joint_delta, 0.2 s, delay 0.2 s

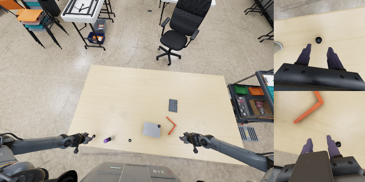R joints 22 69 -99 93 -15 -22 72, 153 -434 103, 0 0 -100, 46 -89 0, 44. L joints 27 69 -116 93 -2 -22 80, 90 446 97, 1 -1 -100, 34 94 -1, 48. Torso joints 708. Base. Camera 216 4 1055, 36 2 -93, 7 -100 0

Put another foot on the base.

R459542494421559612506500 L500502500503499498499500 B500500500
